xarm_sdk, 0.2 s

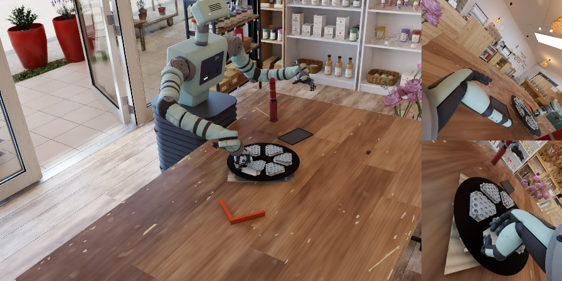R 535 -369 39, -1 -4 -100, 13 99 -4, 8, tips 14 25 91, 15 54 92, 5 37 62. L 476 295 155, 0 -100 -3, -100 0 10, 81, tips 13 10 103, 18 -88 105, 4 -90 106. Base. Camera 1387 -1623 1007, -55 68 -48, 80 60 -7
right.set_servo_cartesian([534.7, -368.8, 39.3, -177.9, 0.0, 172.4])
right.set_gripper_position(82)
right.move_thumb(14.4, 25.0, 90.8)
right.move_index(14.8, 54.3, 92.2)
right.move_middle(5.3, 36.6, 62.0)
left.set_servo_cartesian([476.1, 295.1, 154.9, 106.3, -84.2, -16.1])
left.set_gripper_position(850)
left.move_thumb(13.0, 10.2, 103.2)
left.move_index(18.0, -88.1, 104.6)
left.move_middle(3.7, -89.7, 105.5)
base.move(0.0, 0.0, 0.0)

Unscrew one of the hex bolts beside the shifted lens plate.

right.set_servo_cartesian([534.6, -369.7, 39.7, -177.8, -0.1, 159.9])
right.move_thumb(14.4, 25.1, 90.8)
right.move_index(14.8, 54.2, 92.1)
right.move_middle(5.2, 36.6, 62.2)
left.set_servo_cartesian([475.8, 295.1, 154.9, 106.4, -84.4, -16.1])
left.move_thumb(13.2, 9.6, 103.2)
left.move_index(18.0, -89.0, 104.3)
left.move_middle(3.8, -89.9, 105.5)
base.move(0.2, 0.1, 0.0)
